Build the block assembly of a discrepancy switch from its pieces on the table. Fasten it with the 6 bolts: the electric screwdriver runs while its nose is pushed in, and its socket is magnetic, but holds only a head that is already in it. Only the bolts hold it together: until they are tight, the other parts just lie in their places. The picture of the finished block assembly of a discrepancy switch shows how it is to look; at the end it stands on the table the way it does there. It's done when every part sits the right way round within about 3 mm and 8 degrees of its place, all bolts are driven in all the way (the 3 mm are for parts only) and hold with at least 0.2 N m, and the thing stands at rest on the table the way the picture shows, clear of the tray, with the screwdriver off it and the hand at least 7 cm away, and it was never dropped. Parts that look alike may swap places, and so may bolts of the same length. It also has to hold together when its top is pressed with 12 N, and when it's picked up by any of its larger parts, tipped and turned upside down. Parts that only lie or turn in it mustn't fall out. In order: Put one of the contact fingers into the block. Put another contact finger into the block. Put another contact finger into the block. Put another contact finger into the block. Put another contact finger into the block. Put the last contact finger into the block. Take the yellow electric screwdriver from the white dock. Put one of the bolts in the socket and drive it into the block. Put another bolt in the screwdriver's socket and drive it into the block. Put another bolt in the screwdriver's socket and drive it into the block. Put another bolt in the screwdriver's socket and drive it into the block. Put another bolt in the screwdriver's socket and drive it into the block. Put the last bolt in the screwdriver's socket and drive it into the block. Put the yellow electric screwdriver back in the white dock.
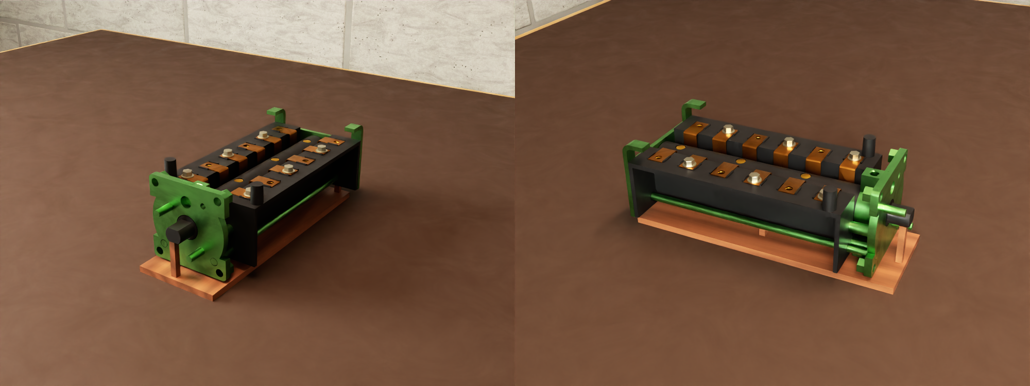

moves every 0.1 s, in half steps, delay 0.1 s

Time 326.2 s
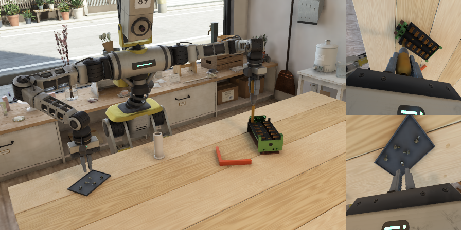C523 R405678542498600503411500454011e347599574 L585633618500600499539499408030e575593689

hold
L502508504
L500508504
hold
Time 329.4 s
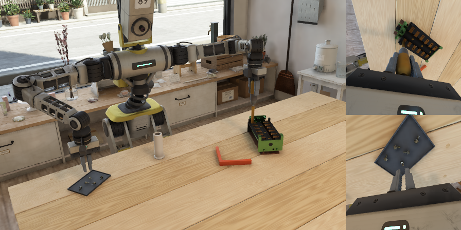C523 R405678542498600503411500454011e347599574 L585633618500600499539499408029e575593689

hold
hold
hold
hold
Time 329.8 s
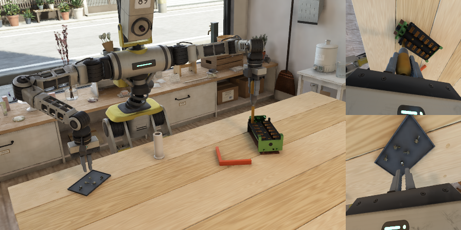C523 R405678542498600503411500454011e347599574 L585633618500600499539499408029e575593689

hold
hold
hold
hold
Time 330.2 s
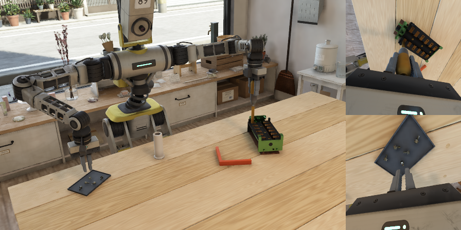C523 R405678542498600503411500454011e347599574 L585633618500600499539499408029e575593689

hold
hold
hold
hold
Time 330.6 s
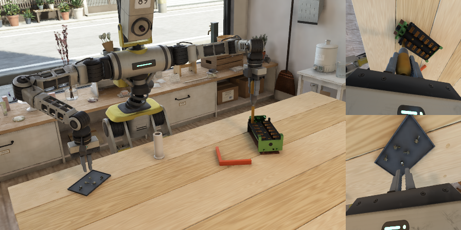C523 R405678542498600503411500454011e347599574 L585633618500600499539499408029e575593689

hold
hold
hold
hold
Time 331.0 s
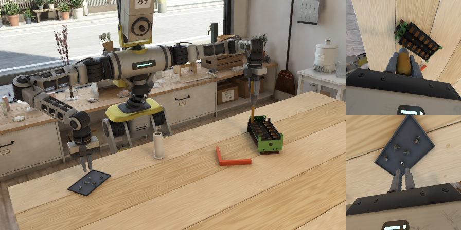C523 R405678542498600503411500454011e347599574 L585633618500600499539499408029e575593689

hold
hold
hold
hold
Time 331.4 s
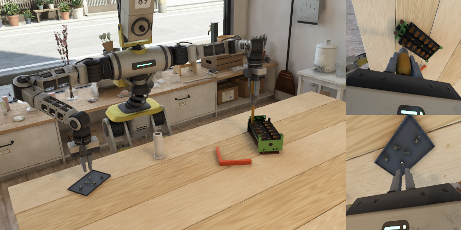C523 R405678542498600503411500454011e347599574 L585633618500600499539499408029e575593689

hold
hold
hold
hold
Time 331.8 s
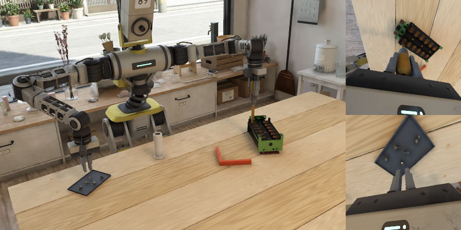C523 R405678542498600503411500454011e347599574 L585633618500600499539499408029e575593689

hold
hold
hold
hold
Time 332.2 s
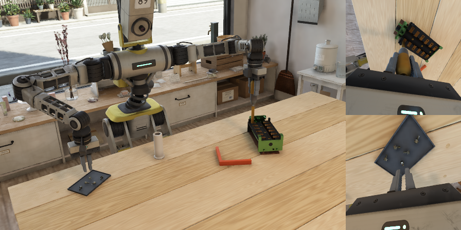C523 R405678542498600503411500454011e347599574 L585633618500600499539499408029e575593689

hold
hold
hold
hold
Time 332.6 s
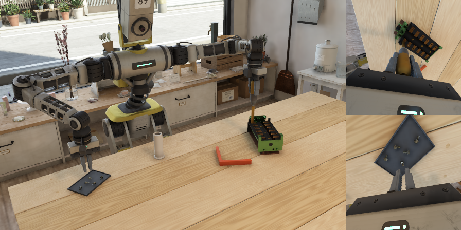C523 R405678542498600503411500454011e347599574 L585633618500600499539499408029e575593689

hold
hold
hold
hold
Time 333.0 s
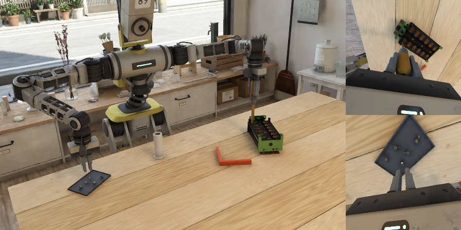C523 R405678542498600503411500454011e347599574 L585633618500600499539499408029e575593689

hold
hold
hold
hold
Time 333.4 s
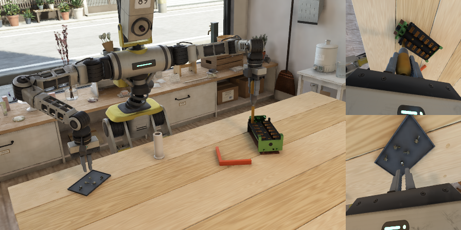C523 R405678542498600503411500454011e347599574 L585633618500600499539499408029e575593689

hold
hold
hold
hold
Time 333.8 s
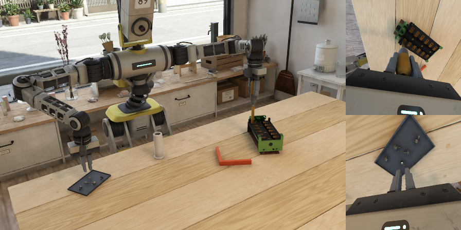C523 R405678542498600503411500454011e347599574 L585633618500600499539499408029e575593689

hold
hold
hold
hold
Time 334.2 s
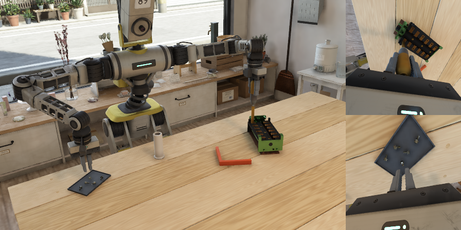C523 R405678542498600503411500454011e347599574 L585633618500600499539499408029e575593689

hold
hold
hold
hold
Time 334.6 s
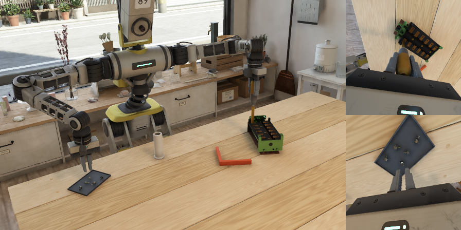C523 R405678542498600503411500454011e347599574 L585633618500600499539499408029e575593689

hold
hold
hold
hold
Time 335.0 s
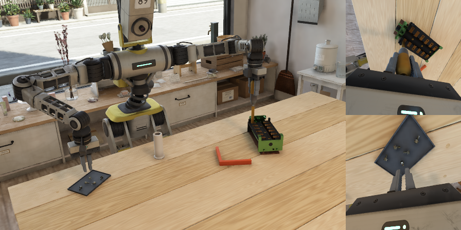C523 R405678542498600503411500454011e347599574 L585633618500600499539499408029e575593689

hold
hold
hold
hold
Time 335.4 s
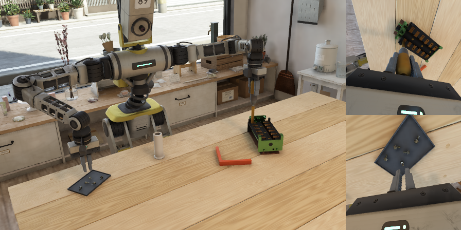C523 R405678542498600503411500454011e347599574 L585633618500600499539499408029e575593689

hold
hold
hold
hold
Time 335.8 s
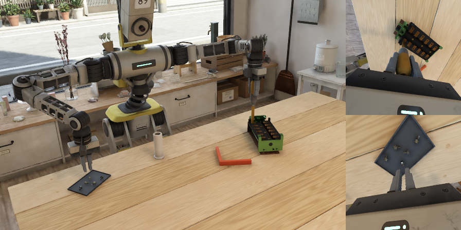C523 R405678542498600503411500454011e347599574 L585633618500600499539499408029e575593689

hold
hold
hold
hold
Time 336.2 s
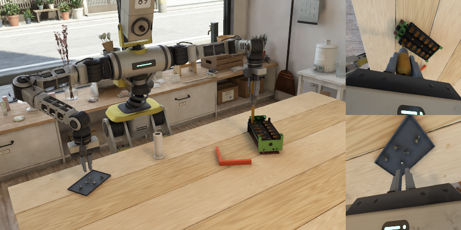C523 R405678542498600503411500454011e347599574 L585633618500600499539499408029e575593689

hold
hold
hold
hold
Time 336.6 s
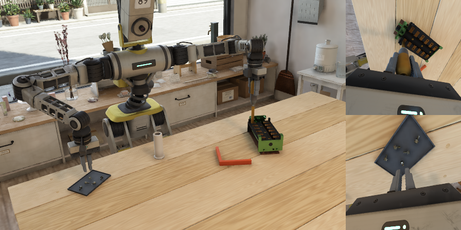C523 R405678542498600503411500454011e347599574 L585633618500600499539499408029e575593689

hold
hold
hold
hold
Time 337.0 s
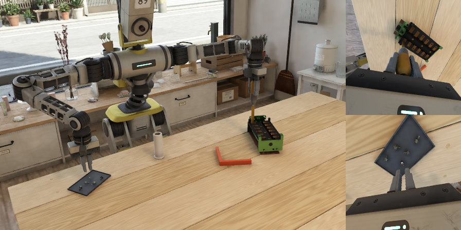C523 R405678542498600503411500454011e347599574 L585633618500600499539499408029e575593689

hold
hold
R500506500500502500500 L502504502
R500524500500506500500 L502498500
